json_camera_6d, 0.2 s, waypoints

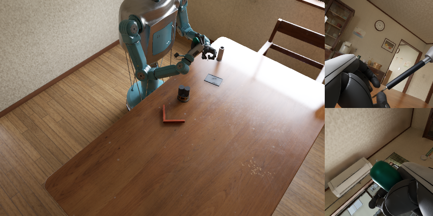R 214 -446 1495, 4 -98 22, 86 -8 -50, 0, tips 12 51 119, 20 36 118, 6 40 75. L 294 -318 1633, -42 81 -40, -81 -15 56, 4, tips 18 -33 106, 18 -61 107, 7 -43 74. Base. Camera 2031, 1 -61 -79
{"right": {"position": [0.214, -0.446, 1.495], "rotation": [-0.508, -0.208, -0.836, 0.861, -0.078, -0.503], "gripper": 0.000, "thumb": [0.012, 0.051, 0.119], "index": [0.020, 0.036, 0.118], "middle": [0.006, 0.040, 0.075]}, "left": {"position": [0.294, -0.318, 1.633], "rotation": [-0.397, -0.566, -0.722, -0.815, -0.146, 0.561], "gripper": 0.004, "thumb": [0.018, -0.033, 0.106], "index": [0.018, -0.061, 0.107], "middle": [0.007, -0.043, 0.074]}, "base": [0.000, 0.000, 0.000]}

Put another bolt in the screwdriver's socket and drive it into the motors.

{"right": {"position": [0.207, -0.440, 1.485], "rotation": [-0.451, -0.264, -0.853, 0.890, -0.056, -0.453], "gripper": 0.000, "thumb": [0.030, 0.073, 0.106], "index": [0.022, 0.025, 0.110], "middle": [0.007, 0.040, 0.071]}, "left": {"position": [0.293, -0.311, 1.634], "rotation": [-0.463, -0.486, -0.741, -0.734, -0.258, 0.628], "gripper": 0.000, "thumb": [0.018, -0.039, 0.104], "index": [0.019, -0.055, 0.105], "middle": [0.007, -0.043, 0.071]}, "base": [0.000, 0.000, 0.000]}
